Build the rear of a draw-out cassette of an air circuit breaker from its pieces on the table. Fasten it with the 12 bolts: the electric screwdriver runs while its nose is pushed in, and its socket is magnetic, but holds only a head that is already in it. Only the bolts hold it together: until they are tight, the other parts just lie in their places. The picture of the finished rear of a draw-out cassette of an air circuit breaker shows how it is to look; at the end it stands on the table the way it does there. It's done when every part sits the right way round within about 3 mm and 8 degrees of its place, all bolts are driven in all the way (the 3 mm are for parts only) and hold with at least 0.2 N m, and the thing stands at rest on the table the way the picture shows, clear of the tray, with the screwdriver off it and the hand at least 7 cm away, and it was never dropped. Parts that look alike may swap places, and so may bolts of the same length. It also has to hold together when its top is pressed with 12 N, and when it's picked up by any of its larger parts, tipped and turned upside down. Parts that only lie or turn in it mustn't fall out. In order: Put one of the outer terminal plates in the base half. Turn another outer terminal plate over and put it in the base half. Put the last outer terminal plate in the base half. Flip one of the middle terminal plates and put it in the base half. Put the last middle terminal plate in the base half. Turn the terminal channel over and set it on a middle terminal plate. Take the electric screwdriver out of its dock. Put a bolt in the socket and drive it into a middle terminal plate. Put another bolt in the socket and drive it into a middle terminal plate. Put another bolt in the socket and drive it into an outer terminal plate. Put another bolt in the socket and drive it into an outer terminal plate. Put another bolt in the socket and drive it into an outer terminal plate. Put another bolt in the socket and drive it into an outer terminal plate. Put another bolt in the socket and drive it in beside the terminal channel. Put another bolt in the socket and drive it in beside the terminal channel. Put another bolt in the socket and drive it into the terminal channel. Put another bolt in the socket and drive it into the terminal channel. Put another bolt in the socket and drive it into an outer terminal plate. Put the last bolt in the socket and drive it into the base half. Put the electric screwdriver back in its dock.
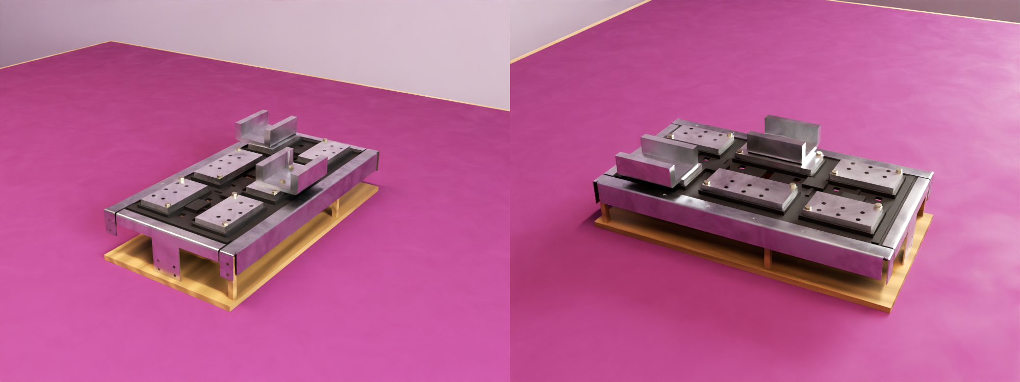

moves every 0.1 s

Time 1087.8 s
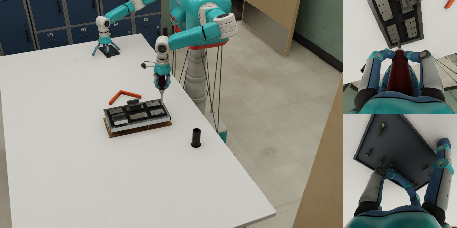C538 R394806815500600500544500410000t500497611i587500615m500503611r412500615e445740865 L489754639498600501428498569026t500521622i520500622m500481622r481500622e559678641

Lt502470480i460508467m510530480r528511482
Lt502470480i460508467m510530480r528511482
Lt502470480i460508467m510530480r528511482
Lt502470480i460508467m510530480r528511482
R501499500 Lt502470480i460508467m510530480r528511482
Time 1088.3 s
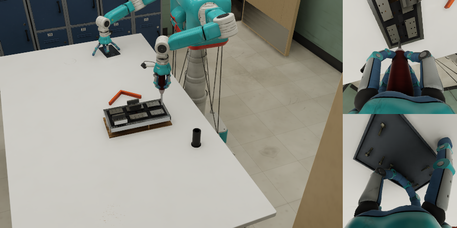C538 R394806815500600500543500410000t500497611i588500615m500503611r412500615e445740865 L489754639498600501428498569026t500521622i520500622m500481622r481500622e559678641

Lt502470480i460508467m510530480r528511482
Rt500500499i502500499m500500499r498500499 Lt502470480i460508467m510530480r528511482
Rt500494500i505500496m500505500r495500496 Lt502470480i460508467m510530480r528511482
Rt500491500i507500494m500509500r493500495 Lt502470480i460508467m510530480r528511482
Rt500491500i506500495m500510501r494500495 Lt502470480i460508467m510530480r528511482
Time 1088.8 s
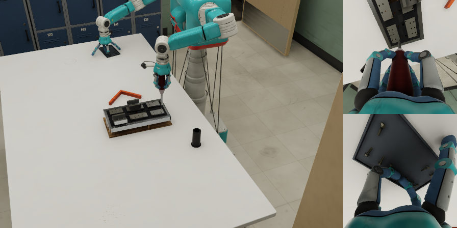C538 R394807814500600500543500410004t500490611i593500611m500508610r406500610e445740864 L489754639498600501428498569026t500521622i520500622m500481622r481500622e559678641

Rt500495500m500509501 Lt502470480i460508467m510530480r528511482
Rm500507501 Lt502470480i460508467m510530480r528511482
Rm500506502r498500498 Lt502470480i460508467m510530480r528511482
Rm500503501 Lt502470480i460508467m510530480r528511482
Lt502470480i460508467m510530480r528511482
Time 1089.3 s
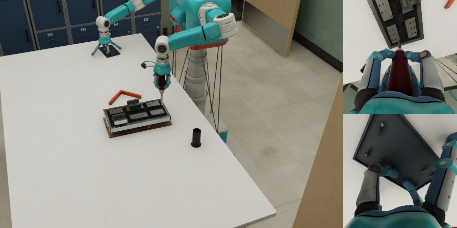C538 R394806814500600500543500410015t500487611i596500608m500515611r406500610e445740864 L489754639498600501428498569026t500521622i520500622m500481622r481500622e559678641

Rm500500501 Lt502470480i460508467m510530480r528511482
Lt502470480i460508467m510530480r528511482
Lt502470480i460508467m510530480r528511482
Rm500500501 Lt502470480i460508467m510530480r528511482
Rm500499501 Lt502470480i460508467m510530480r528511482
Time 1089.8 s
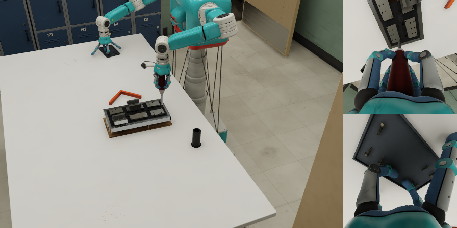C538 R394806814500600500544500410014t500487611i596500608m500514611r405500610e445740864 L489754639498600501428498569026t500521622i520500622m500481622r481500622e559678641

Lt502470480i460508467m510530480r528511482
Rm500499501 Lt502470480i460508467m510530480r528511482
Lt502470480i460508467m510530480r528511482
R500496500 Lt502470480i460508467m510530480r528511482
R500492500 Lt502470480i460508467m510530480r528511482
R501488500 Lt502470480i460508467m510530480r528511482
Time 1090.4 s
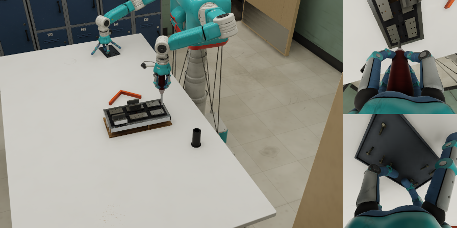C538 R394805814500600500543500410013t500487611i596500608m500513612r405500610e445739865 L489754639498600501428498569026t500521622i520500622m500481622r481500622e559678641

R501483501m500500499 Lt502470480i460508467m510530480r528511482
R501478501 Lt502470480i460508467m510530479r528511482
R500477501 Lt502470480i460508467m510530479r528511482
R500479500 Lt502470480i460508467m510530480r528511482
R500484500 Lt502470480i460508467m510530480r528511482
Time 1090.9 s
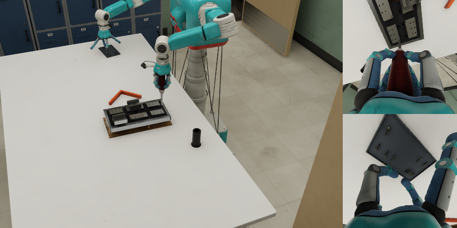C538 R394795814500600500544500410013t500487611i596500608m500513611r405500610e443735867 L489754639498600501428498569026t500521622i520500622m500481622r481500622e559678641

R500489500 Lt502470480i460508467m510530480r528511482
R501493501 Lt502470480i460508467m510530480r528511482
Lt502470480i460508467m510530480r528511482
Lt502470480i460508467m510530480r528511482
R500498500 Lt502470480i460508467m510530480r528511482
Lt502470480i460508467m510530480r528511482
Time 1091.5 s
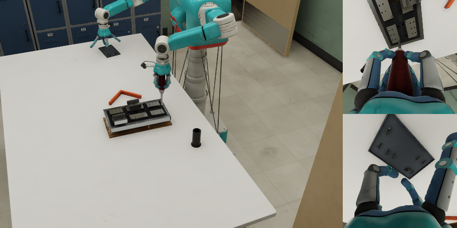C538 R394793815500600500543500410013t500487611i596500608m500513611r405500610e443734868 L489754639498600501428498569026t500521622i520500622m500481622r481500622e559678641

Lt502470480i460508467m510530480r528511482
Lt502470480i460508467m510530480r528511482
Lt502470480i460508467m510530480r528511482
Lt502470480i460508467m510530480r528511482
Lt502470480i460508467m510530480r528511482
Lt502470480i460508467m510530480r528511482
Lt502470480i460508467m510530480r528511482
Lt502470480i460508467m510530480r528511482
Lt502470480i460508467m510530480r528511482
Lt502470480i460508467m510530480r528511482
Lt502470480i460508467m510530480r528511482
Lt502470480i460508467m510530480r528511482
Lt502470480i460508467m510530480r528511482
Lt502470480i460508467m510530480r528511482
Lt502470480i460508467m510530480r528511482
Lt502470480i460508467m510530479r528511482
Lt502470480i460508467m510530479r528511482
Lt502470480i460508467m510530480r528511482
Lt502470480i460508467m510530480r528511482
Lt502470480i460508467m510530480r528511482
Lt502470480i460508467m510530479r528511482
Lt502470480i460508467m510530479r528511482
Lt502470480i460508467m510530480r528511482
Lt502470480i460508467m510530480r528511482
Lt502470480i460508467m510530480r528511482
Lt502470480i460508467m510530479r528511482
Lt502470480i460508467m510530479r528511482
Lt502470480i460508467m510530480r528511482
Lt502470480i460508467m510530480r528511482
Lt502470480i460508467m510530480r528511482
Lt502470480i460508467m510530479r528511482
Lt502470480i460508467m510530479r528511482
Lt502470480i460508467m510530480r528511482
Lt502470480i460508467m510530480r528511482
Lt502470480i460508467m510530480r528511482
Lt502470480i460508467m510530479r528511482
Lt502470480i460508467m510530479r528511482
Lt502470480i460508467m510530480r528511482
Lt502470480i460508467m510530480r528511482
Lt502470480i460508467m510530480r528511482
Lt502470480i460508467m510530479r528511482
Lt502470480i460508467m510530479r528511482
Lt502470480i460508467m510530480r528511482
Lt502470480i460508467m510530480r528511482
Lt502470480i460508467m510530480r528511482
Lt502470480i460508467m510530479r528511482
Lt502470480i460508467m510530479r528511482
Lt502470480i460508467m510530480r528511482
R501498504 Lt502470480i460508467m510530480r528511482
R501498509500499500500 Lt502470480i460508467m510530479r528511482
R501498519500498500500 Lt502470480i460508467m510530479r528511482
R501499528500497500500 Lt502470480i460508467m510530479r528511482
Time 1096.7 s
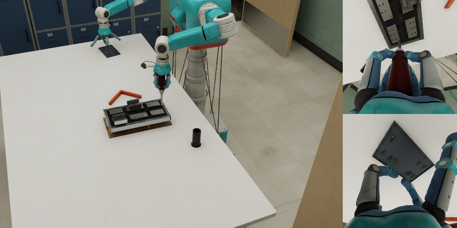C538 R394793820500600500545500411013t500487611i596500608m500513611r405500610e444734871 L489754639498600501428498569026t500521622i520500622m500481622r481500622e559678641

R501499534500496500500 Lt502470480i460508467m510530480r528511482
R501498534500496500500 Lt502470480i460508467m510530480r528511482
R501499527500497500500 Lt502470480i460508467m510530480r528511482
R500499518500498500500 Lt502470480i460508467m510530479r528511482
R500498510 Lt502470480i460508467m510530479r528511482
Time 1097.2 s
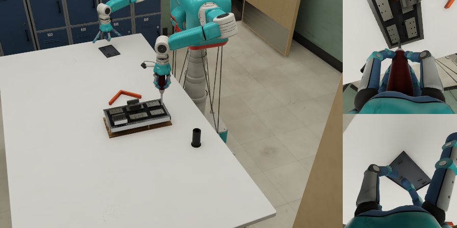C538 R394793834500600500550500413013t500487611i596500608m500513611r405500610e447732882 L489754639498600501428498569026t500521622i520500622m500481622r481500622e559678641

Lt502470480i460508467m510530480r528511482
Lt502470480i460508467m510530480r528511482
Lt502470480i460508467m510530480r528511482
Lt502470480i460508467m510530479r528511482
Lt502470480i460508467m510530479r528511482
Lt502470480i460508467m510530479r528511482
Lt502470480i460508467m510530480r528511482
Lt502470480i460508467m510530480r528511482
Lt502470480i460508467m510530480r528511482
Lt502470480i460508467m510530479r528511482
Lt502470480i460508467m510530479r528511482
Lt502470480i460508467m510530479r528511482
Lt502470480i460508467m510530480r528511482
Lt502470480i460508467m510530480r528511482
Lt502470480i460508467m510530479r528511482
Lt502470480i460508467m510530479r528511482
Lt502470480i460508467m510530479r528511482
Lt502470480i460508467m510530480r528511482
Lt502470480i460508467m510530480r528511482
Lt502470480i460508467m510530480r528511482
Lt502470480i460508467m510530479r528511482
Lt502470480i460508467m510530479r528511482
Lt502470480i460508467m510530479r528511482
Lt502470480i460508467m510530480r528511482
Lt502470480i460508467m510530480r528511482
Lt502470480i460508467m510530479r528511482
Lt502470480i460508467m510530479r528511482
Lt502470480i460508467m510530479r528511482
Lt502470480i460508467m510530480r528511482
Lt502470480i460508467m510530480r528511482
Lt502470480i460508467m510530480r528511482
Lt502470480i460508467m510530479r528511482
Lt502470480i460508467m510530479r528511482
Lt502470480i460508467m510530479r528511482
Lt502470480i460508467m510530480r528511482
Lt502470480i460508467m510530480r528511482
Lt502470480i460508467m510530480r528511482
Lt502470480i460508467m510530479r528511482
Lt502470480i460508467m510530479r528511482
Lt502470480i460508467m510530479r528511482
Lt502470480i460508467m510530480r528511482
Lt502470480i460508467m510530480r528511482
Lt502470480i460508467m510530479r528511482
Lt502470480i460508467m510530479r528511482
Lt502470480i460508467m510530479r528511482
Lt502470480i460508467m510530480r528511482
Lt502470480i460508467m510530480r528511482
Lt502470480i460508467m510530479r528511482
Lt502470480i460508467m510530479r528511482
Lt502470480i460508467m510530479r528511482
Lt502470480i460508467m510530480r528511482
Lt502470480i460508467m510530480r528511482
Lt502470480i460508467m510530479r528511482
R501500500500499501500 Lt502470480i460508467m510530479r528511482
R501503500501499501500 Lt502470480i460508467m510530479r528511482
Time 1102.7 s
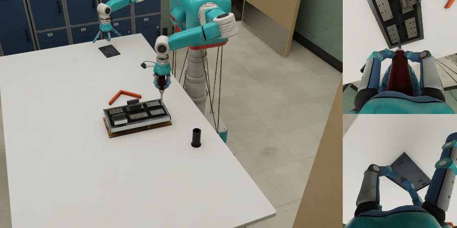C538 R394794834499600500551501414013t500487611i596500608m500513611r405500610e448732883 L489754639498600501428498569026t500521622i520500622m500481622r481500622e559678641

R501508500501499501500 Lt502470480i460508467m510530480r528511482
R501512499501498501500 Lt502470480i460508467m510530480r528511482
R502515499502498501500 Lt502470480i460508467m510530479r528511482
R502516499503498501500 Lt502470480i460508467m510530479r528511482
R502514499502498501500 Lt502470480i460508467m510530479r528511482
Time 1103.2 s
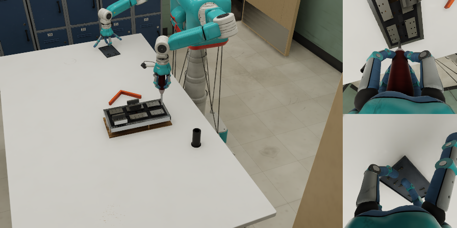C538 R394802834498600504554504416013t500487611i596500608m500513611r405500610e448735881 L489754639498600501428498569026t500521622i520500622m500481622r481500622e559678641

R501512500 Lt502470480i460508467m510530480r528511482
R500509500500499501500 Lt502470480i460508467m510530480r528511482
R500505500 Lt502470480i460508467m510530479r528511482
R500502500 Lt502470480i460508467m510530479r528511482
R500500501 Lt502470480i460508467m510530479r528511482
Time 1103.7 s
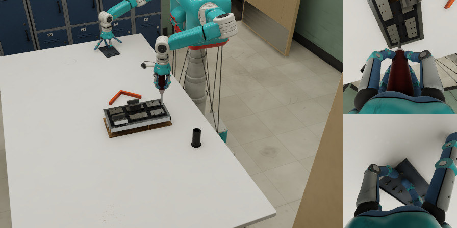C538 R394806834497600504555505416013t500487611i596500608m500513611r405500610e448737879 L489754639498600501428498569026t500521622i520500622m500481622r481500622e559678641

R501499501 Lt502470480i460508467m510530480r528511482
Lt502470480i460508467m510530480r528511482
Lt502470480i460508467m510530479r528511482
Lt502470480i460508467m510530479r528511482
Lt502470480i460508467m510530479r528511482
Lt502470480i460508467m510530480r528511482
Lt502470480i460508467m510530480r528511482
Lt502470480i460508467m510530479r528511482
R500500500 Lt502470480i460508467m510530479r528511482
R500501500 Lt502470480i460508467m510530479r528511482
R501501500 Lt502470480i460508467m510530480r528511482
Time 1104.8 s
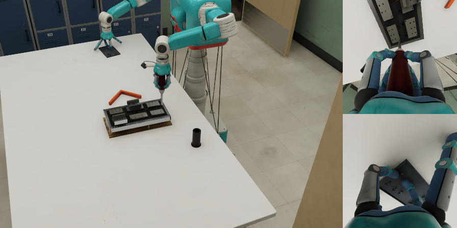C538 R394807834497600504555505416012t500488610i596500608m500513611r405500610e448738879 L489754639498600501428498569026t500521622i520500622m500481622r481500622e559678641

R501501501t500499501 Lt502470480i460508467m510530480r528511482
R501501501 Lt502470480i460508467m510530479r528511482
R501501500m500499499r499500499 Lt502470480i460508467m510530479r528511482
Rt500501500i498500502m500495498 Lt502470480i460508467m510530479r528511482
R502501499t500504498i496500504m500491495r502500502 Lt502470480i460508467m510530480r528511482
R503501498t500507495i495500504m500487491r504500503 Lt502470480i460508467m510530480r528511482
Rt500499502i497500502m500502502r502500502 Lt502470480i460508467m510530479r528511482
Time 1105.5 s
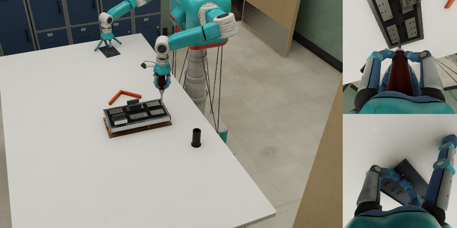C538 R394807833497600504555505416000t500493607i593500612m500504605r408500612e449738879 L489754639498600501428498569026t500521622i520500622m500481622r481500622e559678641

R500498501t500496504i503500497r496500497 Lt502470480i460508467m510530479r528511482
Rt500496504 Lt502470480i460508467m510530479r528511482
R499498502t500497503 Lt502470480i460508467m510530480r528511482
Rt500497503m500503502 Lt502470480i460508467m510530480r528511482
Rm500503502r498500498 Lt502470480i460508467m510530479r528511482
Rt500496503m500503502 Lt502470480i460508467m510530479r528511482
Rm500503502 Lt502470480i460508467m510530479r528511482
Lt502470480i460508467m510530480r528511482
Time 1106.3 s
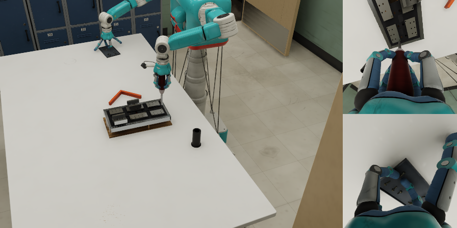C538 R394807833497600504555505416009t500489611i596500609m500511611r406500610e448738879 L489754639498600501428498569026t500521622i520500622m500481622r481500622e559678641

Rt500496503r497500497 Lt502470480i460508467m510530480r528511482
R501501501 Lt502470480i460508467m510530479r528511482
Lt502470480i460508467m510530479r528511482
Rt500496503 Lt502470480i460508467m510530479r528511482
R500502502m500503502 Lt502470480i460508467m510530480r528511482
Lt502470480i460508467m510530480r528511482
Lt502470480i460508467m510530479r528511482
L500498501t502470480i460508467m510530479r528511482
Lt502470480i460508467m510530479r528511482
Lt502470480i460508467m510530479r528511482
Rt500495503 Lt502470480i460508467m510530480r528511482
Lt502470480i460508467m510530480r528511482
Lt502470480i460508467m510530479r528511482
Lt502470480i460508467m510530479r528511482
Rt500495504 Lt502470480i460508467m510530479r528511482
Rm500503503 Lt502470480i460508467m510530480r528511482
Lt502470480i460508467m510530480r528511482
Lt502470480i460508467m510530479r528511482
Lt502470480i460508467m510530479r528511482
Lt502470480i460508467m510530479r528511482
Lt502470480i460508467m510530480r528511482
Lt502470480i460508467m510530480r528511482
Lt502470480i460508467m510530479r528511482
Lt502470480i460508467m510530479r528511482
Lt502470480i460508467m510530479r528511482
Lt502470480i460508467m510530479r528511482
Lt502470480i460508467m510530480r528511482
Lt502470480i460508467m510530480r528511482
Lt502470480i460508467m510530479r528511482
Lt502470480i460508467m510530479r528511482
Lt502470480i460508467m510530479r528511482
Lt502470480i460508467m510530480r528511482
Rm500504502 Lt502470480i460508467m510530480r528511482
Lt502470480i460508467m510530479r528511482
Lt502470480i460508467m510530479r528511482
Lt502470480i460508467m510530479r528511482
Lt502470480i460508467m510530480r528511482
R501501502r498500498 Lt502470480i460508467m510530480r528511482
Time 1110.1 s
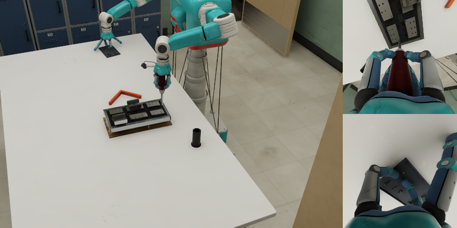C538 R394807833497600504555505416010t500488611i596500609m500512611r405500609e448738879 L490754639498600501428498569026t500521622i520500622m500481622r481500622e559678641

R501499502 Lt502470480i460508467m510530479r528511482
R501498502 Lt502470480i460508467m510530479r528511482
Rm500501502 Lt502470480i460508467m510530479r528511482
R502499503 Lt502470480i460508467m510530480r528511482
R503500504t500498502 Lt502470480i460508467m510530480r528511482
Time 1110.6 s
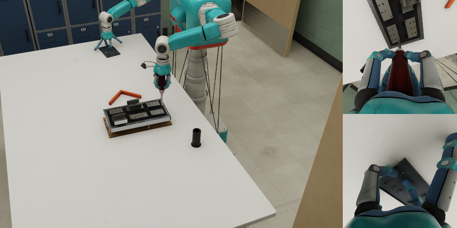C538 R395806833497600504555505416014t500486613i596500609m500514613r405500610e449738879 L489754639498600501428498569026t500521622i520500622m500481622r481500622e559678641

R504500504t500499501m500499499 Lt502470480i460508467m510530479r528511482
Lt502470480i460508467m510530479r528511482
Rt500499501m500498499 Lt502470480i460508467m510530479r528511482
Rm500498499 Lt502470480i460508467m510530480r528511482
Rt500499500 Lt502470480i460508467m510530480r528511482
Rt500500499 Lt502470480i460508467m510530479r528511482
Lt502470480i460508467m510530479r528511482
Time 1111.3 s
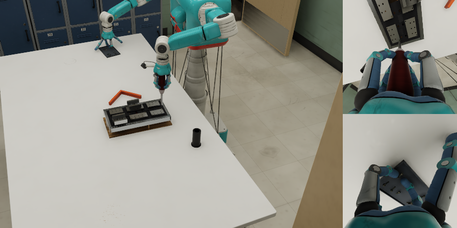C538 R395806834497600504555505416011t500487612i596500609m500512612r405500610e449738880 L489754639498600501428498569026t500521622i520500622m500481622r481500622e559678641

Lt502470480i460508467m510530479r528511482
Rt500500501 Lt502470480i460508467m510530480r528511482
R500501500 Lt502470480i460508467m510530480r528511482
R500502500t500501501 Lt502470480i460508467m510530479r528511482
R501503501t500500501 Lt502470480i460508467m510530479r528511482
Lt502470480i460508467m510530479r528511482
R501502501m500501500 Lt502470480i460508467m510530480r528511482
Lt502470480i460508467m510530480r528511482
Rt500498502 Lt502470480i460508467m510530479r528511482
Rm500501501 Lt502470480i460508467m510530479r528511482
Rt500497502 Lt502470480i460508467m510530479r528511482
Lt502470480i460508467m510530480r528511482
Rt500499502m500500501r499500499 Lt502470480i460508467m510530480r528511482
Rt500503501m500496501 Lt502470480i460508467m510530479r528511482
